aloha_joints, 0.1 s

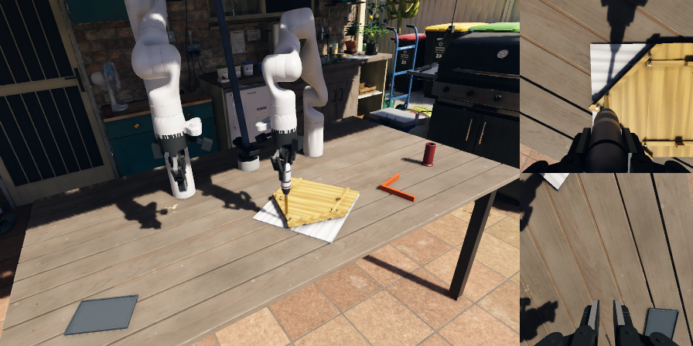R joints -5 14 7 102 -2 65 83, 439 -398 251, 0 0 -100, 94 -33 0, 14. L joints 50 42 9 65 -6 73 109, 466 -88 198, 0 0 -100, -50 87 0, 32. Camera 1196 -535 641, -80 39 -46, 47 88 -7
[0.874, 0.734, 0.159, 1.136, -0.111, 1.280, 1.896, 0.37, -0.084, 0.242, 0.122, 1.774, -0.031, 1.128, 1.452, 0.17]

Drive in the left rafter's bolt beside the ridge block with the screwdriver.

[0.870, 0.726, 0.157, 1.114, -0.108, 1.310, 1.896, 0.00, -0.084, 0.242, 0.122, 1.774, -0.031, 1.128, 1.452, 0.17]
